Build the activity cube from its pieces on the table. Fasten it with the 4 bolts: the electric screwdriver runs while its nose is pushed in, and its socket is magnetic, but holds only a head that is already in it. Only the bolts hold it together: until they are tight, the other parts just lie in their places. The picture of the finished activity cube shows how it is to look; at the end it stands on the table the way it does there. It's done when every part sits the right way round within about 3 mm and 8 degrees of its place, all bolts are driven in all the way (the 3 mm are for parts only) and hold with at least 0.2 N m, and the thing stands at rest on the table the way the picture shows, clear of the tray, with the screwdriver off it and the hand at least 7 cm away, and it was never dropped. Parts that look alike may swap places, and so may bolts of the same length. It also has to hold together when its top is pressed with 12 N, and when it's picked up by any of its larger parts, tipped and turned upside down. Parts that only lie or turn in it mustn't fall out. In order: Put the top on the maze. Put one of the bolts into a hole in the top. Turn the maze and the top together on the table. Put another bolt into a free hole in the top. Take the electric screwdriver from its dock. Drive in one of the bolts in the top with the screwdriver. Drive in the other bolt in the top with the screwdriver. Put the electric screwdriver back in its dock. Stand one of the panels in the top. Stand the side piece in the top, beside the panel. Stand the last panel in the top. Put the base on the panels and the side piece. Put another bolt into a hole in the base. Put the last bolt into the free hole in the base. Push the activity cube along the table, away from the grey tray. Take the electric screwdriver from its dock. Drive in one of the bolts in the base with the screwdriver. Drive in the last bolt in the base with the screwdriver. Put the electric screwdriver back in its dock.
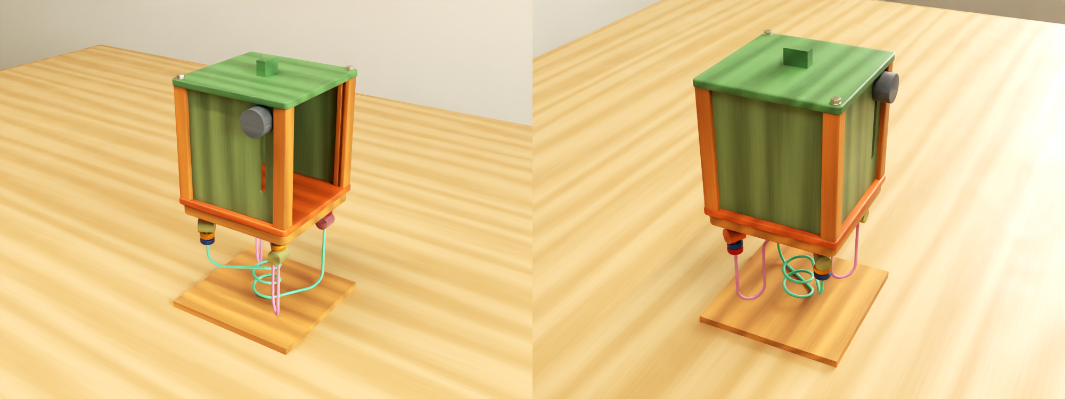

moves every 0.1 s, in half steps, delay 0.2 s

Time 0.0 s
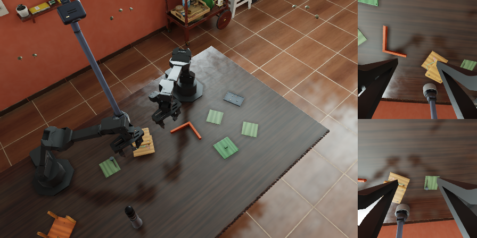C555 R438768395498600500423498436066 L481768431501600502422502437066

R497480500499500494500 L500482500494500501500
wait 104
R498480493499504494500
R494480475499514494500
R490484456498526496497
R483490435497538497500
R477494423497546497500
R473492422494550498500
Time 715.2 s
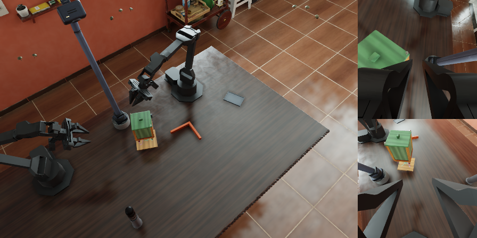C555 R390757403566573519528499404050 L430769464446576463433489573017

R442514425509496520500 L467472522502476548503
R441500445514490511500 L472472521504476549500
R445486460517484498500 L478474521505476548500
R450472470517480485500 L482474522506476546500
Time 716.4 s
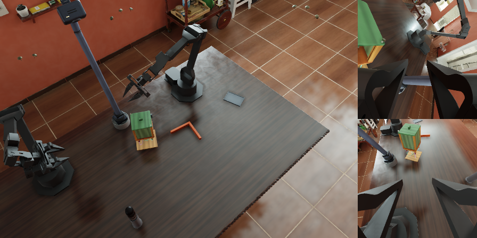C555 R371752385565563542554500416050 L422767471427537443437432537032

L511508499514472540503
L513512497513470538500
L515518494512470536500
L518526491514468534500
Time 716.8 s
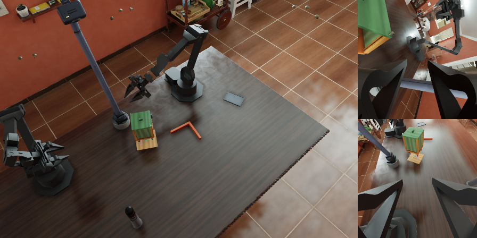C555 R370752386565562544556499417050 L424769471430528434448417520035

L520532488514466534500
L524536486512464533500
L527540489512462530504
L530544488510462529500
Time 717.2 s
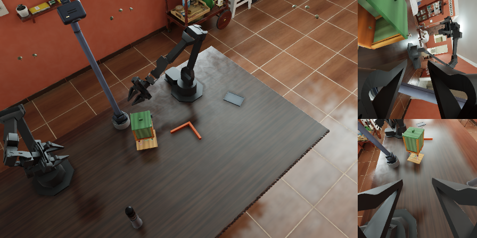C555 R370752386565562544556499417050 L427774470437523426459409506035

L534550489509460528500
L542552490506458525497
L550552492501458521500
L555550495496456520500
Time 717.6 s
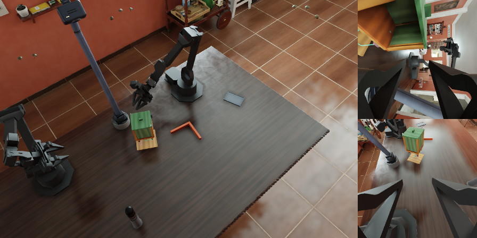C555 R370752386565562544556499417050 L432784467453520414476403491039

L553548494489456520500
L543546494485456519500
L525550492481460518500
L502558488479468516500
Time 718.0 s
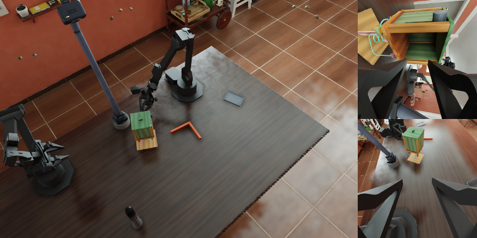C555 R370752386565562544556499417050 L441792466473513405489401489036

L483554486479476514500
L478544485483484512500
L482528491
L488512496492496507500
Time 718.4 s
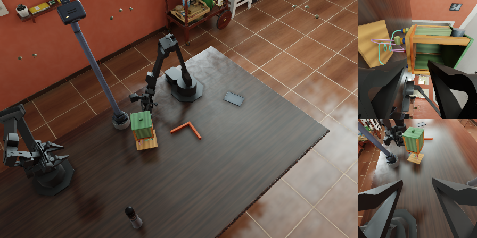C555 R370752386565562544556499417050 L441802464487504401496400496036

L491500498
hold
hold
hold
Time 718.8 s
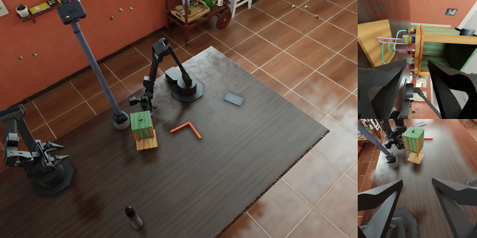C555 R370752386565562544556499417050 L441805464490501400497400499036

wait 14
L492490494497500503500
L496488479496498502500
L498488465496496502500
L500488452
L500490449497496500500
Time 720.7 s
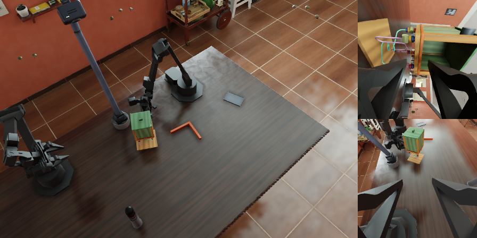C555 R370752386565562544556499417050 L440805462491500400498400500036

L495490452
L491490457
L488488464497502500500
L487488472
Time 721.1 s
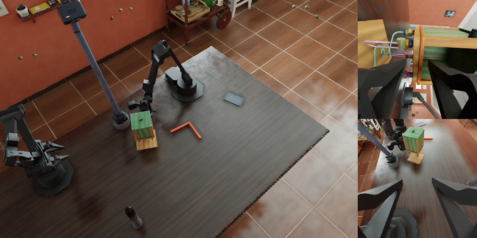C555 R370752386565562544556499417050 L441805455493500400497400500036

L487488482497504503500
L488490490
hold
hold
